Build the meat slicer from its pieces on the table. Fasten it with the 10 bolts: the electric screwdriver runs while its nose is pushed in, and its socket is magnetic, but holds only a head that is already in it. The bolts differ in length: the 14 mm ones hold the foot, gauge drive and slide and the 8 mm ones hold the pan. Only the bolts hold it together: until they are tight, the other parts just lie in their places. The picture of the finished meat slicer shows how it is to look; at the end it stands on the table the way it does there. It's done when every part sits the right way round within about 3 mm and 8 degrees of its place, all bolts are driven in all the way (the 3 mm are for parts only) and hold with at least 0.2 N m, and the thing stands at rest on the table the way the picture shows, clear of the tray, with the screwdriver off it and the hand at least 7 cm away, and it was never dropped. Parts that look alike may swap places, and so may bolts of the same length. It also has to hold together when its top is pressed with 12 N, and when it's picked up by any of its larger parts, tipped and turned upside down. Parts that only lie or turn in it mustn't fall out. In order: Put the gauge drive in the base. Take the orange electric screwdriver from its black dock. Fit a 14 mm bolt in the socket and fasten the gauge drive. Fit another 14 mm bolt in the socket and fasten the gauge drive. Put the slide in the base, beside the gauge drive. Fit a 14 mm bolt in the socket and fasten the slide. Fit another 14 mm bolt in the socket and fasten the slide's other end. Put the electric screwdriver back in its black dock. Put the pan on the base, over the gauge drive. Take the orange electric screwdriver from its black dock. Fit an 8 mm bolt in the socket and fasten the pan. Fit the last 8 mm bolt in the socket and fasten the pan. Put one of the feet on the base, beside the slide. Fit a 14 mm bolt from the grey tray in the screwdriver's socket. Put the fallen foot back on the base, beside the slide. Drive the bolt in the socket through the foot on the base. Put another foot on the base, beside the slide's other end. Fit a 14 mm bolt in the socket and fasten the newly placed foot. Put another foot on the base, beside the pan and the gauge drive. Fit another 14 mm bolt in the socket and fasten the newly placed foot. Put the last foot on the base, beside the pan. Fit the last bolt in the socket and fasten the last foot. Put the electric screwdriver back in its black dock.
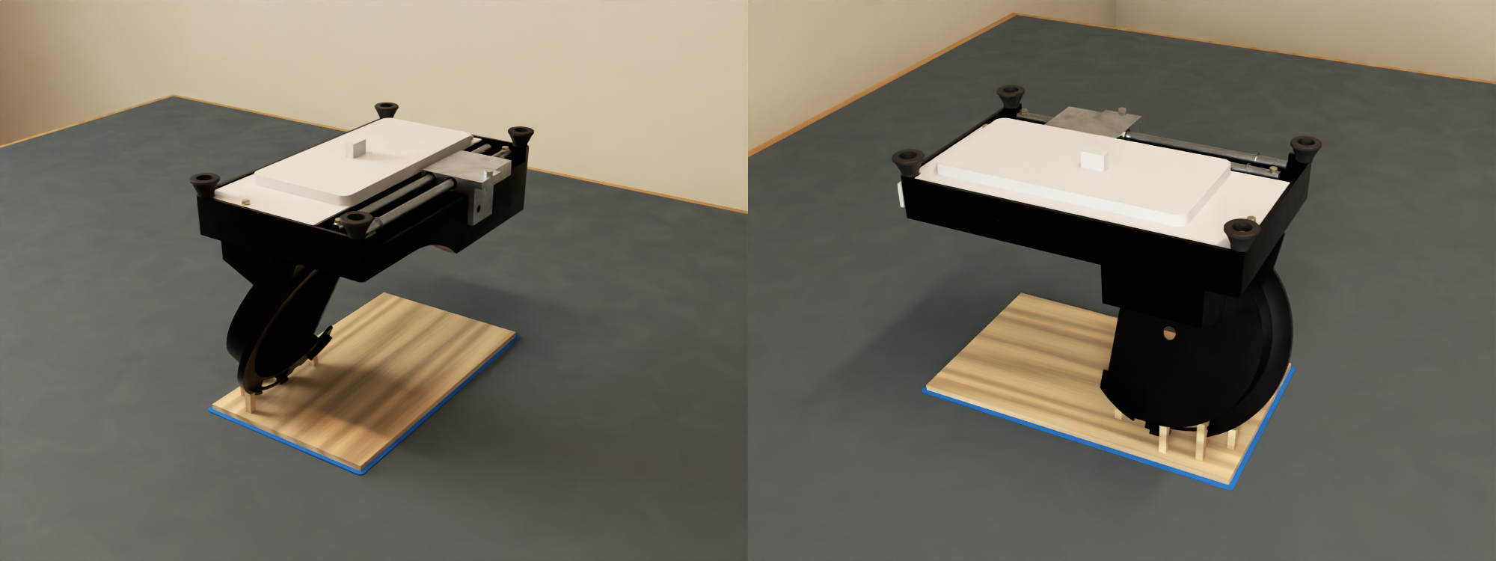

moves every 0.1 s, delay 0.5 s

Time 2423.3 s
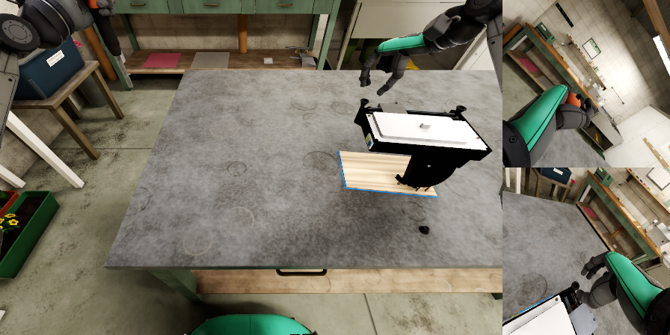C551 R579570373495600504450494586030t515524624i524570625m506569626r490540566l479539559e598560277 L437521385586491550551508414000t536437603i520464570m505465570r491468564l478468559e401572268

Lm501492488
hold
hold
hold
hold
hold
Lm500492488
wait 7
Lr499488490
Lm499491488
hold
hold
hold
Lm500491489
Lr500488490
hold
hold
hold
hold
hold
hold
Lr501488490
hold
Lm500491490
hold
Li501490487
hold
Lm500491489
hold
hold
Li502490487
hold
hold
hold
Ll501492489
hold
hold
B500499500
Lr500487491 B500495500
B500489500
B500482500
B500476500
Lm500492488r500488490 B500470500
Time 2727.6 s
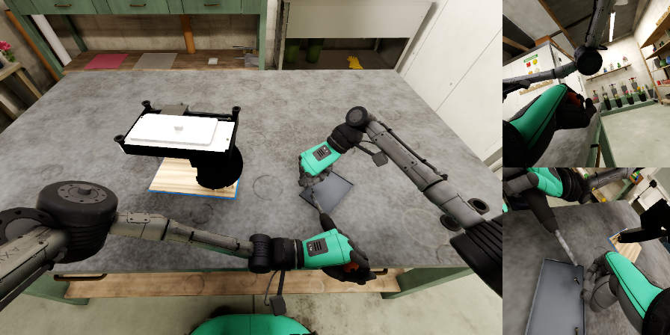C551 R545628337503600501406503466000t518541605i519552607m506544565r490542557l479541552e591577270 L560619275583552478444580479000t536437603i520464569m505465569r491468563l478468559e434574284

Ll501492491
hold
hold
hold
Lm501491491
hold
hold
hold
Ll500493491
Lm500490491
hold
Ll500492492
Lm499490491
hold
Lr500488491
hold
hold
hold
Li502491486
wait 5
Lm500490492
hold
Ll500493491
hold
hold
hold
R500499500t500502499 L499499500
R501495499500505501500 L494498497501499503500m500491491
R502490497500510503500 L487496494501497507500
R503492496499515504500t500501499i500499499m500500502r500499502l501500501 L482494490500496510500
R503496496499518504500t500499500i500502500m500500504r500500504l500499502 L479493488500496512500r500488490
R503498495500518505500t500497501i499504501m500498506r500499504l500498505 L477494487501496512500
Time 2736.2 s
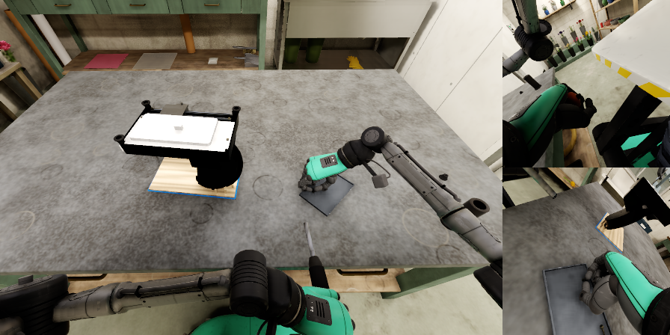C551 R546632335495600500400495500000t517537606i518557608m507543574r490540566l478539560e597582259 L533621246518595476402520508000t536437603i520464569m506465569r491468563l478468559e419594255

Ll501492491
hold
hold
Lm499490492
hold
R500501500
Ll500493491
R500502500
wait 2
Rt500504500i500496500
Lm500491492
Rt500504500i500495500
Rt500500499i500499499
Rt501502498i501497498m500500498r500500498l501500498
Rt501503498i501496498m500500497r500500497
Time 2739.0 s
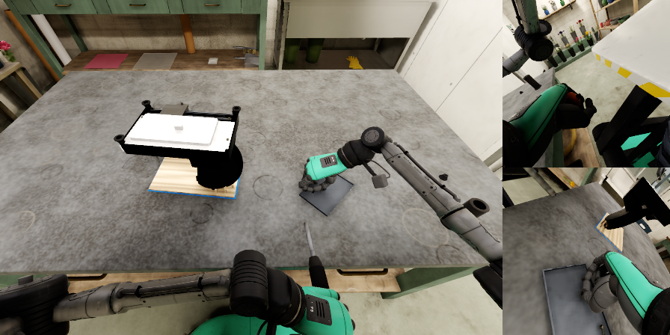C551 R546633335494600500400494500000t518541606i519554608m507543566r490540559l479540554e597582259 L533621246518595476402520508000t536437603i520464569m505465569r490468563l478468559e419594255

Rr500501500
hold
R501501499 Lm501490492
R500500499
R495497499500500499500
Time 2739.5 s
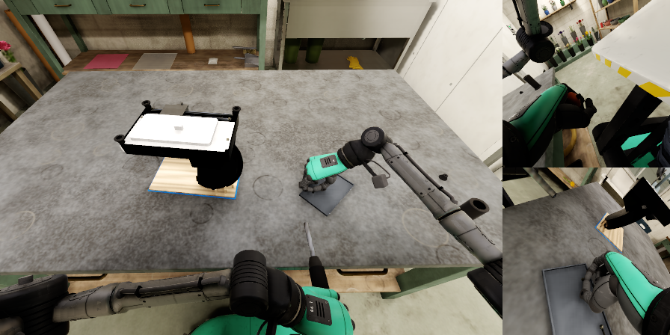C551 R546633335494600500400494500000t518541606i519554608m507545564r490542557l478541552e596583259 L533621246518595476402520508000t536437603i520464569m505465569r490468563l478468559e419594255

R488495500500500498500i500497498 Ll500493491
R477494502500499496500
R468495503500499495500 Lm500490492r501488490
R466500502500499495500
R471504502500499496500 Lm499491492
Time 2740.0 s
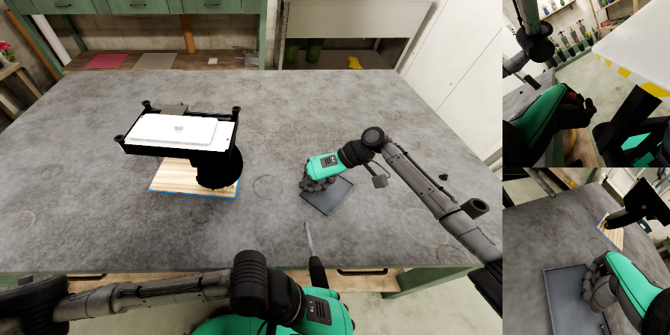C551 R546633335495600500400495500000t518541606i519553608m507545564r490542557l478541552e596583259 L533621246518595476402520508000t536437603i520464569m506465569r490468563l478468559e419594255

R482506502
R491506501
R497506500 Li501491486
R499504500t500502499i500498499
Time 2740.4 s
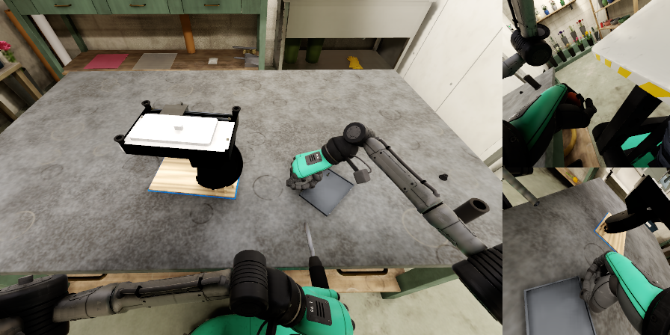C551 R534631336502600500400502499000t518541606i519553608m507545564r490542557l478541552e590584263 L533621246518595476402520508000t536437603i520464569m506465569r491468563l478468559e419594255

R500503499t500501500i500499500 Lm500491491
Rt500499500i500501500 Lr500488490
Rt500498500
Rt500498500i499503500
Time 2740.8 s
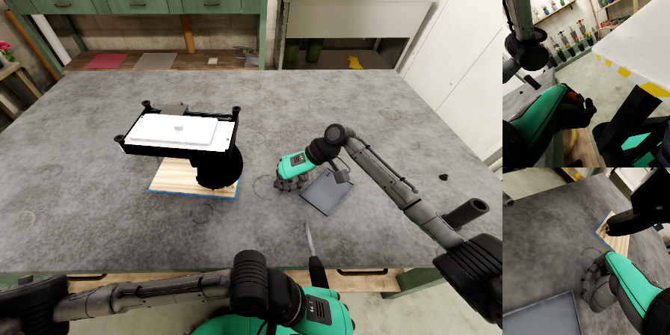C551 R529633337504600500400504498000t518541606i519553608m507545564r490542557l478541552e587585265 L533621246518595476402520508000t536437603i520464569m505465569r491468563l478468559e419594255

hold
R500501499 Ll501492491
R499497500i499503502
R499492502i499503503
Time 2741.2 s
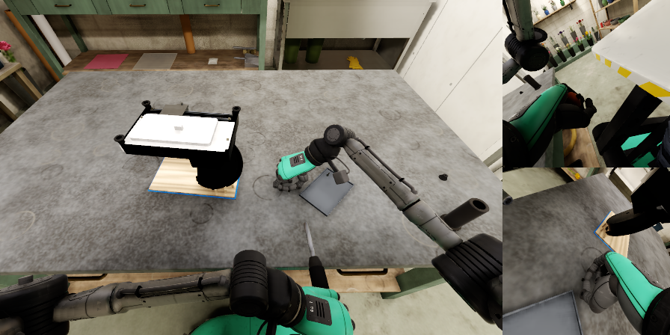C551 R529634337503600500400503499000t518539606i519553607m507545564r490542557l478541552e586585265 L533621246518595476402520508000t536437603i520464569m505465569r491468563l478468559e419594255

R498488507m500500502r500499501l500499501
R498487510t500499501i500501500m500499505r500500503
R498491508i500500499m500499507r500500504l501498503 Lm500490492l500493491
Rr500500504l501498503
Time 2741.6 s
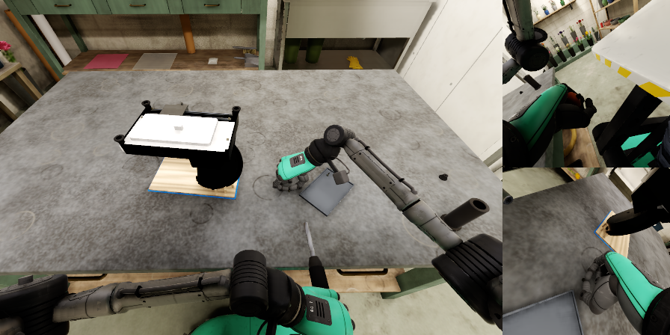C551 R529634337503600500400503499000t517538606i519554606m507545564r490542557l478541552e586585265 L533621246518595476402520508000t536437603i520464569m505465569r491468563l478468559e419594255

Rm499500505r500500503l501498503 Lr499488491
Rm499500502l500500502
Rm500500502r500500502l500500502
hold
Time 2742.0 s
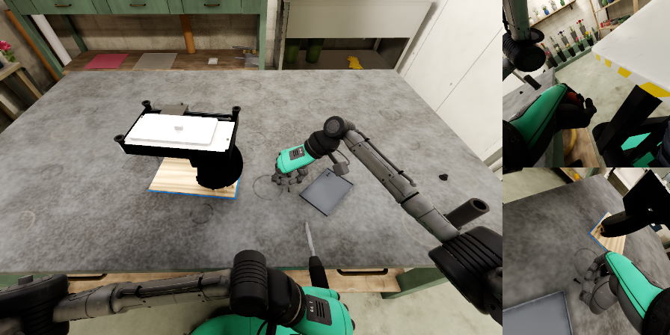C551 R528629340503600500400503498000t517538606i518557608m507544568r490542559l478540553e585584268 L533621246518595476402520508000t536437603i520464569m505465569r491468563l478468559e419594255

Rl500500502
Rr500499501 Lr500488491
hold
Rr500499501
Rr500499501
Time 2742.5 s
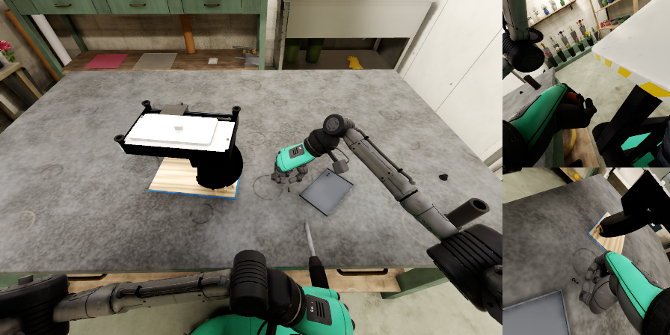C551 R528629340503600500400503498000t517537607i518557608m506543573r490542564l479539558e585583269 L533621246518595476402520508000t536437603i520464569m506465569r490468563l478468559e419594255

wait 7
Lr501488490
hold
hold
Lm499491491
hold
hold
hold
Lr500488491l500492492
hold
hold
hold
Lm500490492
hold
hold
Ll500493491
Lm500491491
hold
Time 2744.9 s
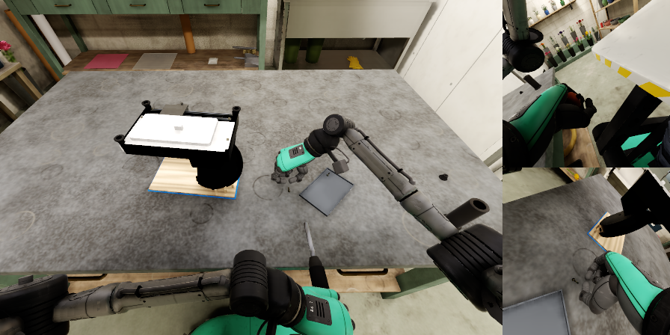C551 R528629340503600500400503498000t517537607i518557608m507543574r490540566l479539559e585583269 L533621246518595476402520508000t536437603i520464569m505465569r491468563l478468559e419594255

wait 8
R501501499500501500500t500505500i501495500 L500499504500500499500
R501504499501502499500 L500500512498499496500
R502507499501502499500i500495500 L500501523495499493500r499489490
R501509499500502500500t500501499i500498499 L499502536492498489500
R501508500t501503498i501496498m500500498r500500498l500501498 L498503544490497486500
R500506500t501504497i501496497m500500497r500500497l501500497 L498504546490497486500
R500503500m500500497r500500497l501501497 L499504541492498489500m501490492
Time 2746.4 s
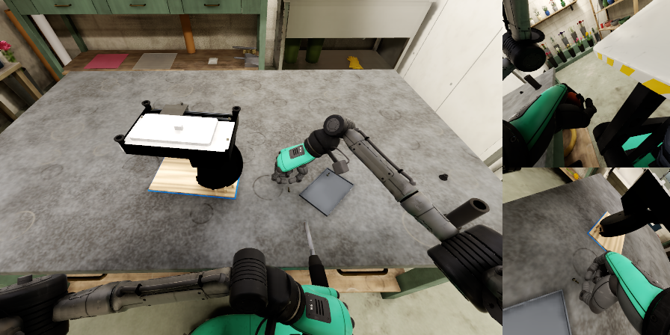C551 R528630340504600500400504500000t517541607i519554608m507543574r490540566l479539559e585584268 L533621248520594474403523507000t536437603i520464569m505465569r491468563l478468559e418593256

Rm500500497r500500497l501501498 L500505531495499493500
Rm500500497r500500497l500500498 L500506521498499496500r500488491
Rm500500497r500500497l500500498 L500505513l501492491
Rm500500497r500500497l500500498 L500503507
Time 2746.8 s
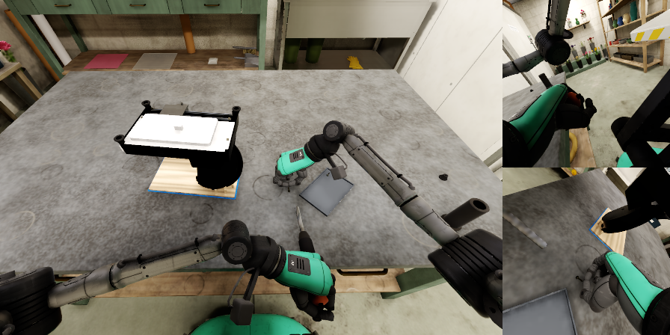C551 R529633340504600500400504502000t518541606i519552608m507543573r490540565l478539558e585584267 L534622263535586463407538501000t536437603i520464569m505465569r490468563l478468559e415591257

Rm500500497r500501498l500501498 Lm500491491
Rr500501498
Rm500501498l500501499 L499499500
Rr500501499 Li502491485m499490492l500493491
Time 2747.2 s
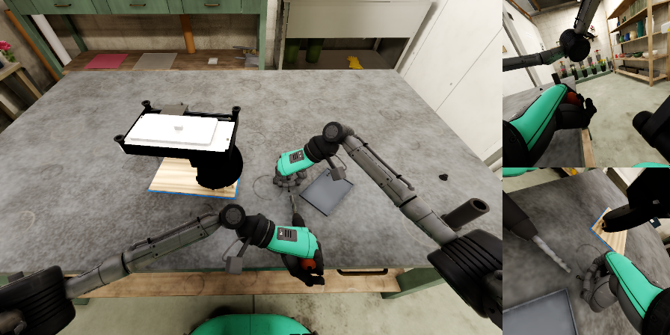C551 R529634340504600500400504502000t518541606i519552607m507544568r490540561l479540555e585584267 L534625275544579457412547496000t536437603i520464569m506465569r490468562l478468559e419593257

Lr500488492
Rr500501499
hold
hold
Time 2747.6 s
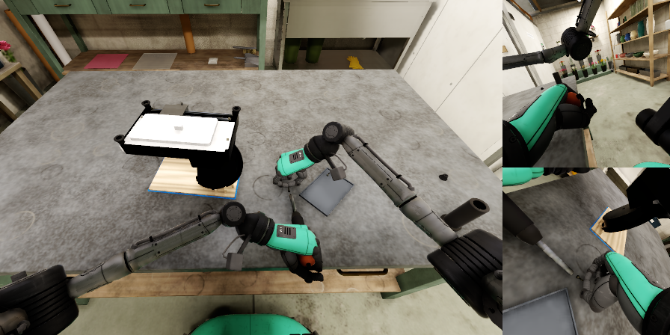C551 R529634340504600500400504502000t518541606i519552607m507544565r490541558l479541553e585584267 L534625276544579457412547496000t536437603i520464569m506465569r490468562l478468559e420593258

hold
Lr501487493
hold
Lm500491491
Li501491485
hold
hold
hold
R500500500 Lr500488491
R500501500
hold
hold
R500501499
L500499500
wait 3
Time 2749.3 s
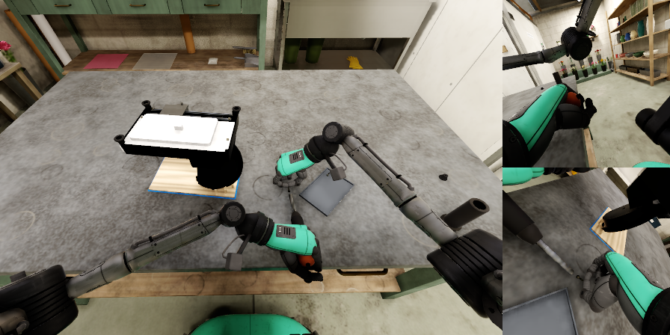C551 R529634340504600500400504502000t518541606i519552607m507545564r490542557l478541552e585584267 L534625276544579458412547496000t536437603i520464569m505465569r491468563l478468559e419593258

hold
hold
hold
Lr500488491
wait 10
Lm500490492
hold
hold
hold
hold
hold
Lr500488490
hold
hold
hold
Li502491486
Lr500488492
hold
hold
hold
Li501491486
hold
Lm500491491
Lr499488493
hold
hold
L499500501r500488492
L499501502
L499501503
L499501503
L499500503
L499500503
L500500504
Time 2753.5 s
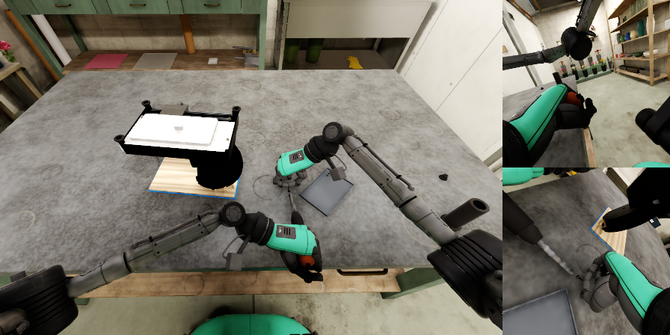C551 R529634340504600500400504502000t518541606i519552607m507545564r490542557l478541552e585584267 L534626276544579458412547496000t536437603i520464569m506465569r490468563l478468559e419593258

L500500503
L500500502
Lr501488491
L500499501
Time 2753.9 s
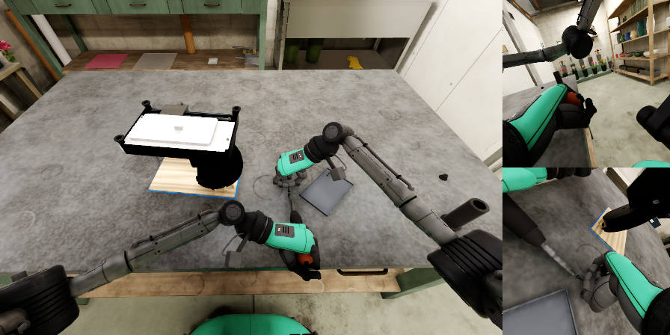C551 R529634340504600500400504502000t518541606i519552607m507545564r490542557l478541552e585584267 L533626277544579457412547496000t536437603i520464569m506465569r490468563l478468559e420593258

hold
hold
hold
hold
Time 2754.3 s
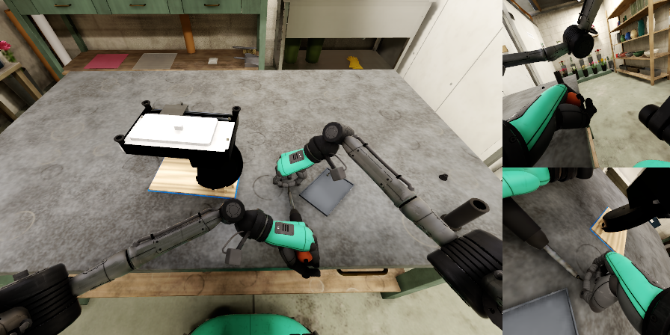C551 R529634340504600500400504502000t518541606i519552607m507545564r490542557l478541552e585584267 L534627278544579458412547496000t536437603i520464569m506465569r490468563l478468559e420593258

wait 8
Lm500490492r500488491l501492491
hold
hold
L500500499
L500500503
L500500508
L500499505
L500499497l500493491
L500500499
L500499505
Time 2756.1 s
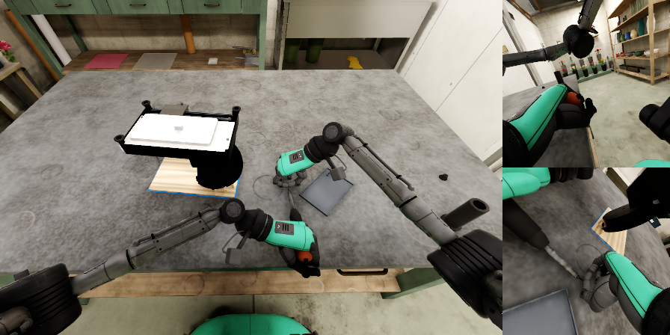C551 R529634340504600500400504502000t518541606i519552607m507545564r490542557l478541552e585584267 L534627279544579458412547496000t536437603i520464569m506465569r491468563l478468559e420593258

L500499503i502491485
L499500497
R500500500 L499500498m499491491
R500501500 L499499504
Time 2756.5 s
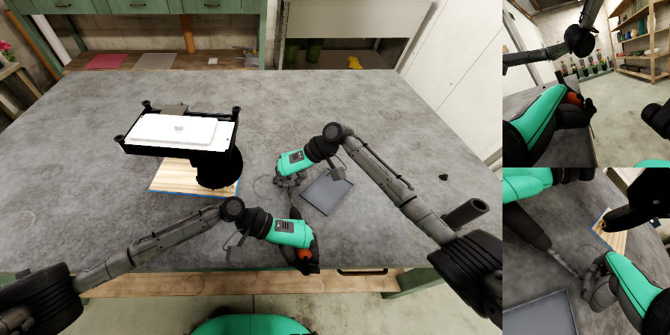C551 R529634340504600500400504502000t518541606i519552607m507545564r490542557l478541552e585584267 L534627280544580458412547496000t536437603i520464569m506465569r491468563l478468559e421593259

L500499506
R500500500
hold
Li501491485
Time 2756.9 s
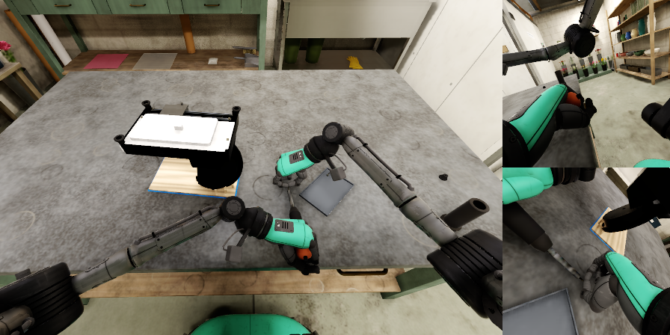C551 R529634340504600500400504502000t517541606i519552607m507545564r490542557l478541552e585584267 L534627280544580458412547496000t536437603i520464569m506465569r491468563l478468559e421593258

hold
hold
Lm500490492l500492492
hold
R500500499
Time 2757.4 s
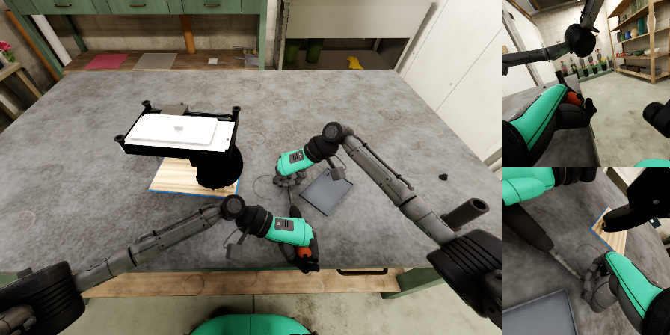C551 R529634340504600500400504502000t516541606i519552607m507545564r490542557l478541552e585584267 L534627281544580459412546496000t536437603i520464569m505465569r491468563l478468559e421593259

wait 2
R500499499
R500497500 Ll500493491
R500494501
R500489501 L499498500
R501488501 L498495496
R500490502 L495491493m500491491
R500493502 L493489492
L492489493
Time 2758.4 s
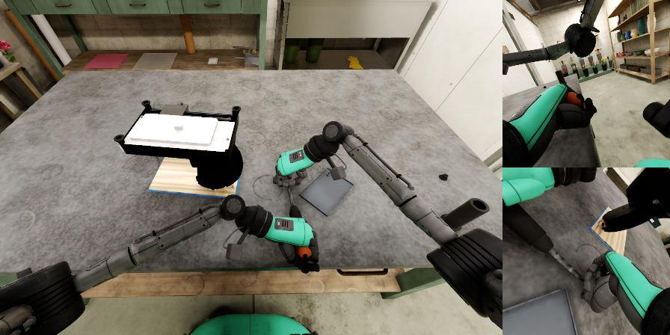C551 R529633340504600500400504502000t517541606i519552607m507545564r490542557l478541552e585584267 L534627281544580459412546496000t536437603i520464569m505465569r491468563l478468559e421593259

L493491494
L496495497
hold
hold
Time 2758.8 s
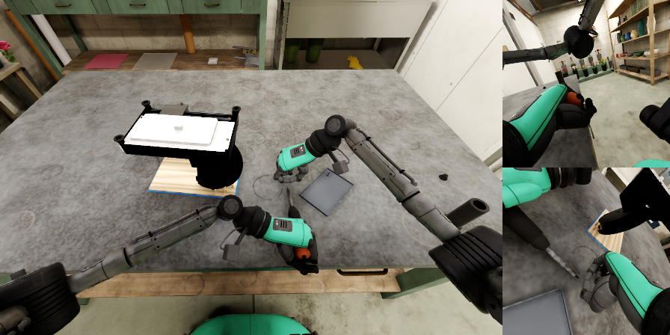C551 R529629341504600500400504502000t517541606i519552607m507545564r490542557l478541552e585583268 L532625279544579458412546496000t536437603i520464569m505465569r491468563l478468559e420592258

hold
hold
hold
hold
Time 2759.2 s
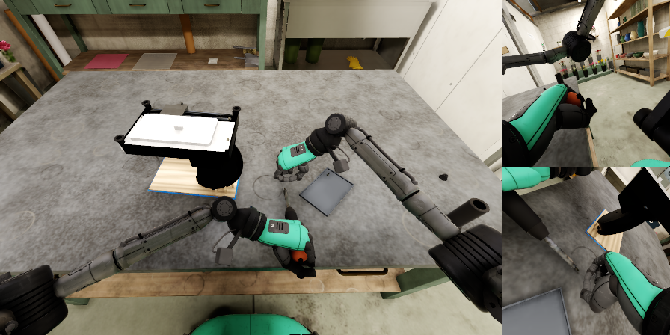C551 R529628341504600500400504502000t517541606i519552607m507545564r490542557l478541552e586583268 L530622277544579458412547496000t536437603i520464569m505465569r491468563l478468559e416591257

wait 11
Lm500490492
hold
Li502491486
Ll501492491
hold
hold
hold
Ll500493491
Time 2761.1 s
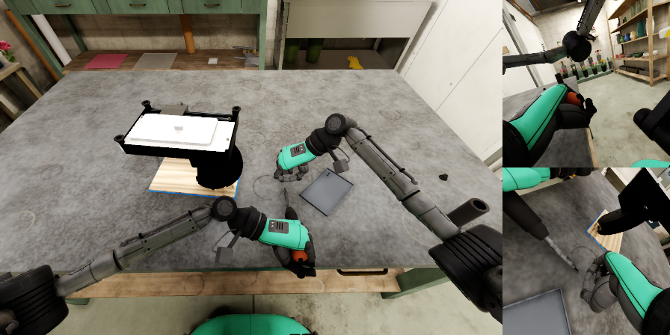C551 R529629341504600500400504502000t517541606i519552607m507545564r490542557l478541552e585583268 L530622277544579457412547496000t536437603i520464569m506465569r491468563l478468559e416591257

hold
hold
Li501491486
hold
hold
hold
hold
hold
Lm500491491
hold
hold
hold
hold
hold
Lr500488490
hold
hold
hold
Lr500488492
hold
hold
hold
hold
Li501491485
hold
Lr500487493
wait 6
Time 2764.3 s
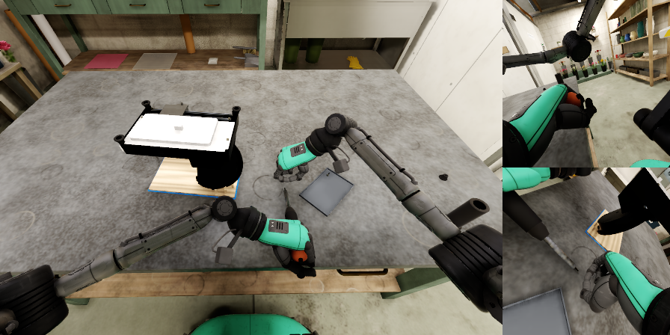C551 R529629341504600500400504502000t517541606i519552607m507545564r490542557l478541552e585583268 L530622277544579457412547496000t536437603i520464569m506465569r491468563l478468559e416591257

hold
hold
hold
Lm499490492
hold
Lr500488491
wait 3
Li502491485m500491492
hold
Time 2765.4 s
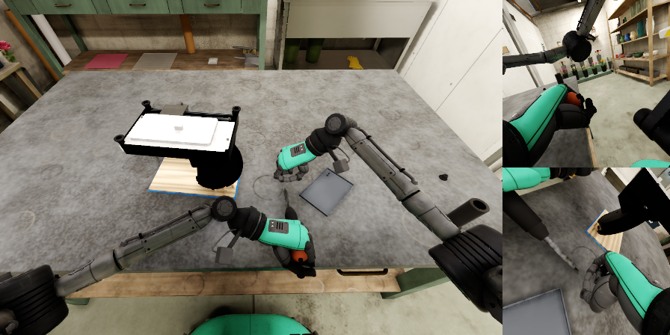C551 R529629341504600500400504502000t517541606i519552607m507545564r490542557l478541552e585583268 L530622277544579457412547496000t536437603i520464569m505465569r491467563l478468559e416591257

hold
hold
hold
hold
hold
Lm500491491
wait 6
Lr500488491
hold
hold
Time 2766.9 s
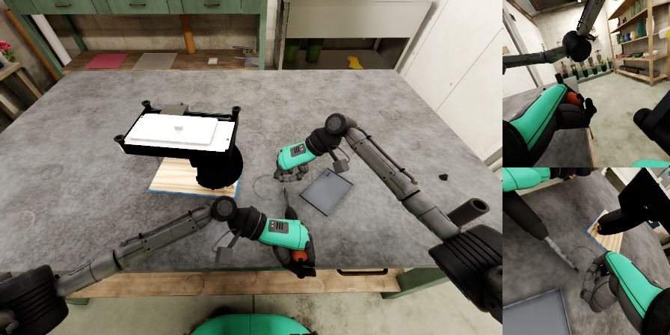C551 R529629341504600500400504502000t517541606i519552607m507545564r490542557l478541552e585583268 L530622277544579457412547496000t536437603i520464569m505465569r491468563l478468559e416591257

hold
hold
Li501491486
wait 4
Lm501490492
hold
hold
hold
Lm500490492
hold
hold
Lm499491492
hold
hold
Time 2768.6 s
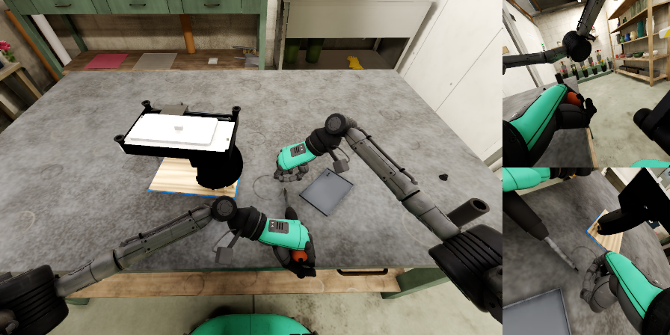C551 R529629341504600500400504502000t517541606i519552607m507545564r490542557l478541552e585583268 L530622277544579457412547496000t536437603i520464569m506465569r491468563l478468559e416591257

Lm500491491
hold
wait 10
Lr500487493
hold
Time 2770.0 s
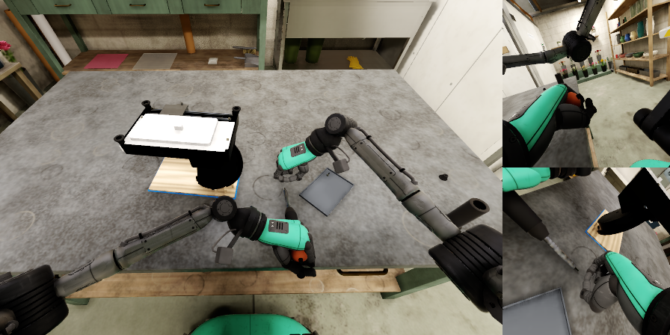C551 R529629341504600500400504502000t517541606i519552607m507545564r490542557l478541552e585583268 L530622277544579457412547496000t536437603i520464569m505465569r491468562l478468559e416591257

hold
hold
hold
hold
Li502491485
hold
hold
Lr500488491
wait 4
